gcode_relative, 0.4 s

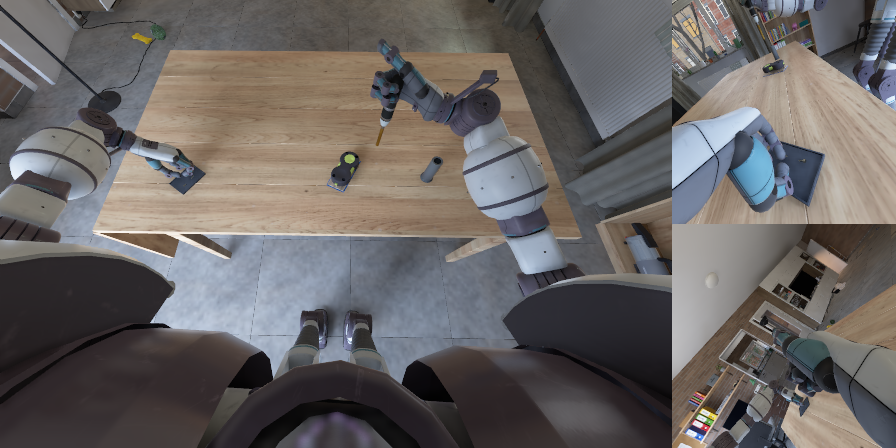R 559 -49 1138, -46 88 6, 88 47 0, 0, tips 84 117 98, 31 53 87, 7 51 82. L 555 607 779, -12 -8 -99, -25 97 -4, 0, tips 24 -44 133, 27 -73 135, 9 -55 93. Base. Camera 108 3 1504, 36 2 -93, 6 -100 0

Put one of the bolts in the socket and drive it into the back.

T1 G91 G1 X0.7 Y88.2 Z7.7 A-0.1 B0.2 C-1.0 S0.0
